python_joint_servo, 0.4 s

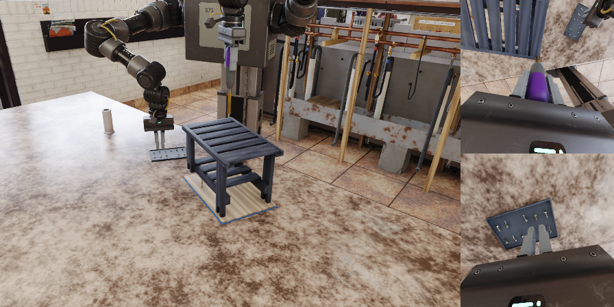R joints 80 20 -117 109 -64 -18 -36, 412 -150 44, 0 0 -100, 55 -83 0, 9. L joints 128 21 -105 126 -68 27 -29, 405 129 384, 0 -1 -100, -71 -70 0, 33. Torso joints 782. Base. Camera 1478 517 624, -85 -30 -44, -35 94 3
right.servo_j([1.401, 0.344, -2.035, 1.902, -1.114, -0.317, -0.634])
right.gripper.move(0.009)
left.servo_j([2.227, 0.365, -1.831, 2.200, -1.182, 0.479, -0.506])
left.gripper.move(0.033)
torso.move(0.782)
base.move(0.000, 0.000, 0.000)

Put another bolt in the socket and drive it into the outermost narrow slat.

right.servo_j([1.401, 0.344, -2.036, 1.902, -1.113, -0.319, -0.633])
left.servo_j([2.223, 0.357, -1.828, 2.203, -1.180, 0.475, -0.495])
left.gripper.move(0.000)
